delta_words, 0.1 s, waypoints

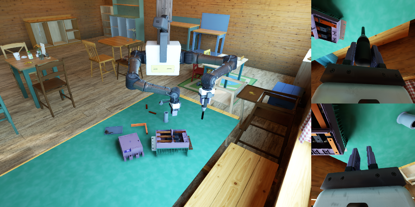R 143 806 1165, 1 100 0, -22 0 97, 21. L 352 678 1123, 0 100 0, 97 0 23, 37. Base. Camera 1024, 0 53 85, 100 0 0

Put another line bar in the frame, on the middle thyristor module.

R near 1 tipaway 0 L up 2 cw 1 close 36 B481479518
